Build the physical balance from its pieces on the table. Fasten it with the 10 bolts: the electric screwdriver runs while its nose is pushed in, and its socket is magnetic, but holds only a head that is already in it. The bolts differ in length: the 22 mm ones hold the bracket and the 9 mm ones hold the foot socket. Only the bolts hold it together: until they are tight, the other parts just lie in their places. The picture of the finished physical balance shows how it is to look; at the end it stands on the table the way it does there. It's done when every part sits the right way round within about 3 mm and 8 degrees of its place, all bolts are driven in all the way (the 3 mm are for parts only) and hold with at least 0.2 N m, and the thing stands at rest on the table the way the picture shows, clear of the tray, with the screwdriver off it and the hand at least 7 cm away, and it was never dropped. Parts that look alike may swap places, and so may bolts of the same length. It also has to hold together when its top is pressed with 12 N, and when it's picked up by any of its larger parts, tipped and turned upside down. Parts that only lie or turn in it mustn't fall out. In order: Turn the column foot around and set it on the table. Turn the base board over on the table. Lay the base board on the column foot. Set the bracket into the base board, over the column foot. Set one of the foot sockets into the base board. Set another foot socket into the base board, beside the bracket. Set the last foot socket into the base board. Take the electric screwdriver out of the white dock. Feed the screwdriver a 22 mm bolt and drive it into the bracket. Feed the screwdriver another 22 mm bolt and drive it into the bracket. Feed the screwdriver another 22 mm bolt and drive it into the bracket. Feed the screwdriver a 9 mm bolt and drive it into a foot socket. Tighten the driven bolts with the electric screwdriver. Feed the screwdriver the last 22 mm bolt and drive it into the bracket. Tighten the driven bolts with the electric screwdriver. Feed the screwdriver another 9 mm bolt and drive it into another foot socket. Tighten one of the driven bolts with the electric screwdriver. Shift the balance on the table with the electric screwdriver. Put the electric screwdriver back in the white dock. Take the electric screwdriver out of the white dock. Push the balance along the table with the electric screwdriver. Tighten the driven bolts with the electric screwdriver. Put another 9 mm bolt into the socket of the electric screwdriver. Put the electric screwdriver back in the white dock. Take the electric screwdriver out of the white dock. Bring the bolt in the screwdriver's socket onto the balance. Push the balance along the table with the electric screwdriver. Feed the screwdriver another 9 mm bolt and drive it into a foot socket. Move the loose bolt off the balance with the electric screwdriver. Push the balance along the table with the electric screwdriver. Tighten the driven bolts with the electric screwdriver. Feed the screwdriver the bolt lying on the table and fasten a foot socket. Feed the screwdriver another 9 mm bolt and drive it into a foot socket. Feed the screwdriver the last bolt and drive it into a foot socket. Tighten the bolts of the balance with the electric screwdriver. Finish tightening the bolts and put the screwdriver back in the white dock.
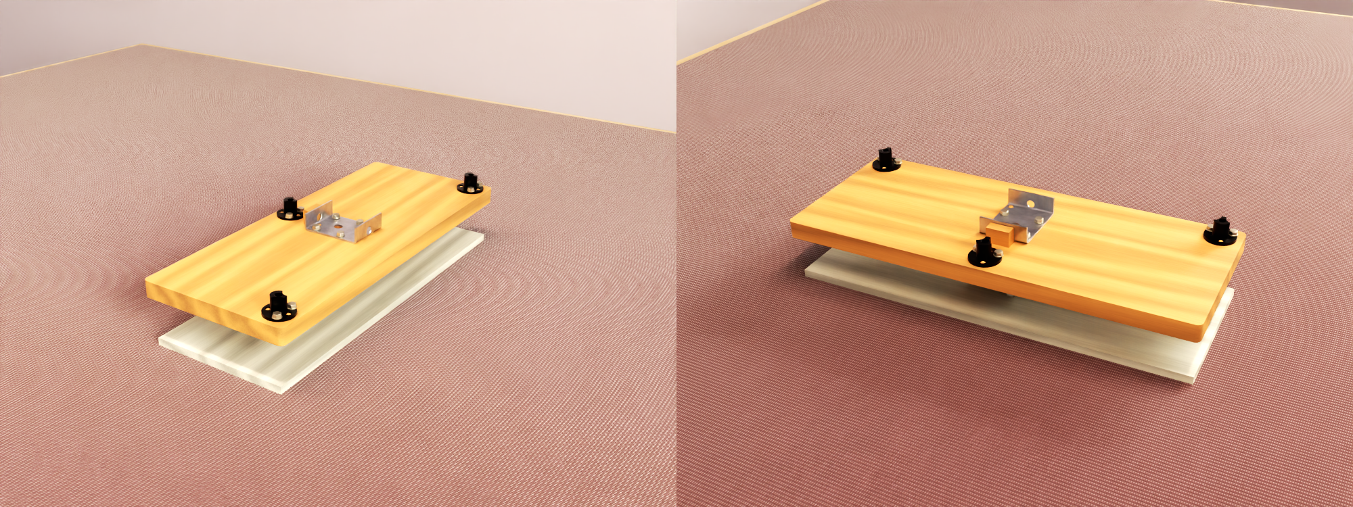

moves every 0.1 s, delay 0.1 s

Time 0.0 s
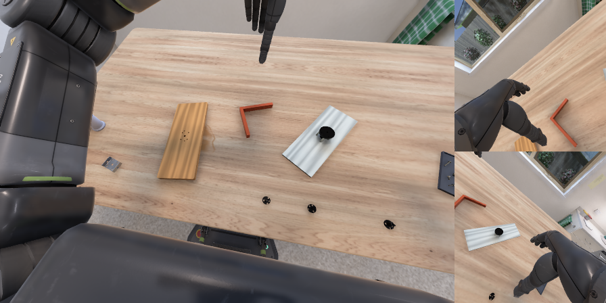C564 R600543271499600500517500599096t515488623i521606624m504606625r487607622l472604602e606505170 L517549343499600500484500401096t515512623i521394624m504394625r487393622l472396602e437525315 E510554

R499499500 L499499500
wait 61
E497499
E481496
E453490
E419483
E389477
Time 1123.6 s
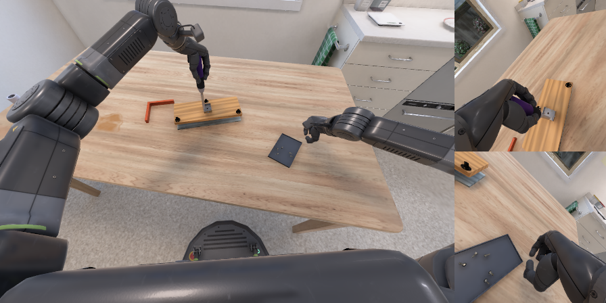C558 R583622350499600500506500600001t517536606i518559608m507544574r490540566l479539560e634554268 L479580387502600494449496414017t515472623i523444624m506434625r490456556l478458551e419551309 E497553

hold
hold
hold
hold
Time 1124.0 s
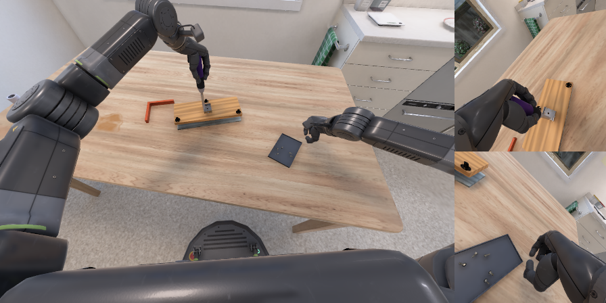C558 R583622350499600500506500600001t517536606i518559608m507544574r490540566l479539560e634554268 L479580387502600494449496414017t515472623i523444624m506434625r490456556l478458551e419551309 E497553

hold
hold
hold
hold
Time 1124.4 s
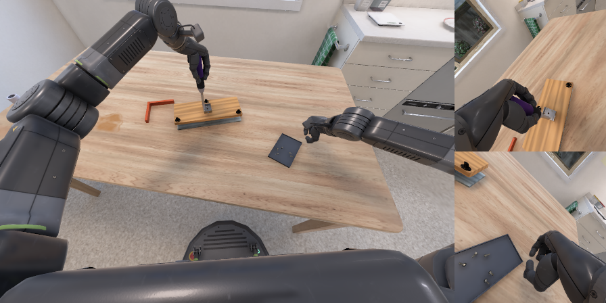C558 R583622350499600500506500600001t517536606i518559608m507544574r490540566l479539560e634554268 L479580387502600494449496414017t515472623i523444624m506434625r490456556l478458551e419551309 E497553

L500498498
L501499498
L501502498
L501505498
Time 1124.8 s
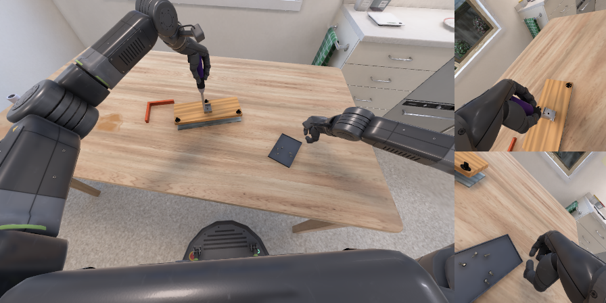C558 R583622350499600500506500600001t517536606i518559608m507544574r490540566l479539560e634554268 L479580387502600494449496414017t515472623i523444624m506434625r490456556l478458551e419551309 E497553

L500506498
L498504498
L498502499
L499501499
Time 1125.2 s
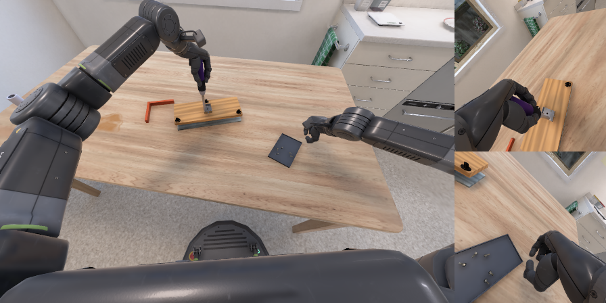C558 R583622350499600500506500600001t517536606i518559608m507544574r490540566l479539560e634554268 L479583387502600494449496414017t515472623i523444624m506434625r490456556l478458551e419553309 E497553

hold
L499500498
hold
hold
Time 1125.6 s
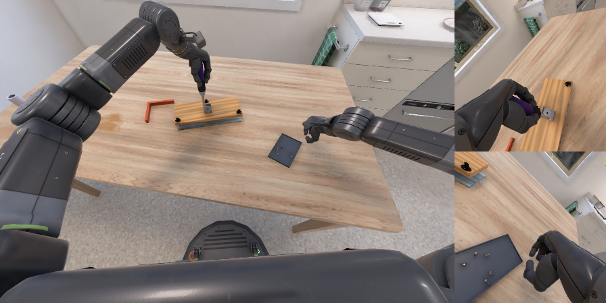C558 R583622350499600500506500600001t517536606i518559608m507544574r490540566l479539560e634554268 L479584387502600494449496414017t515472623i523444624m506434625r490456556l478458551e419553309 E497553

hold
hold
hold
L500500498
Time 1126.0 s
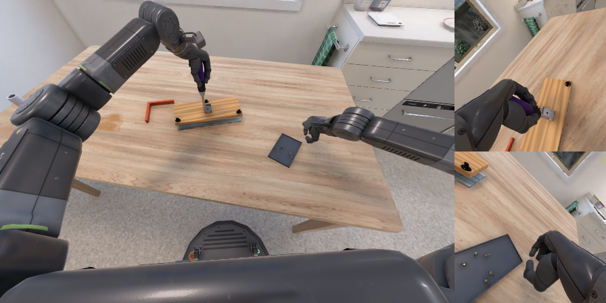C558 R583622350499600500506500600001t517536606i518559608m507544574r490540566l479539560e634554269 L479584387502600494449496414017t515472623i523445624m506434625r490457556l478458551e419553309 E497553

L500500499500494500500
L500501500500487500500e499496500
L499500500500482500500
L499500500500480500500
